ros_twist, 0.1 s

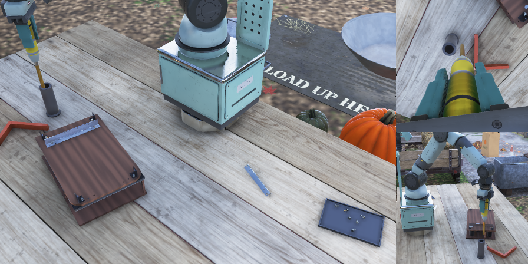R 362 -360 296, 0 0 -100, 73 68 0, 36. Camera 835 708 871, -56 -51 -66, -67 75 -1

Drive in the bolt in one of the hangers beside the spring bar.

twist: {linear: {x: 0.111, y: 0.187, z: -0.002}, angular: {x: 0.00, y: 0.00, z: 0.00}}
gripper: {position: 0.000}
